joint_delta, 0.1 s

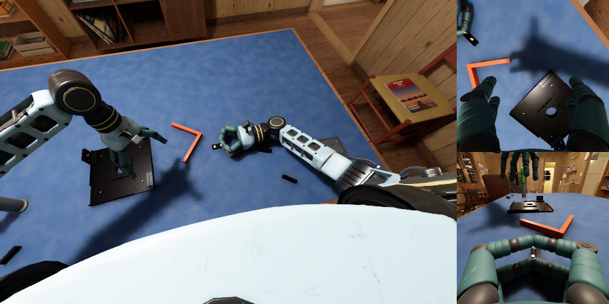R joints 15 31 -38 76 124 -64 -16, 426 -45 791, 2 99 -15, 100 -2 0, 0, tips 19 -5 108, 19 6 109, -19 5 108, -19 -5 108. L joints 57 55 -63 119 85 -95 15, 380 174 900, -15 -15 -98, -71 70 0, 112, tips 19 64 131, 19 -64 131, -19 -64 131, -19 64 131. Torso joints 680. Base. Camera 114 -14 1359, 43 -10 -90, -22 -97 0

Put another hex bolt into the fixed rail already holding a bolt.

R500500500499500500500500t500494500i500504499m500505500r500494500 L498474490493477507545479t500489500i500511500m500511500r500490500 B500500500
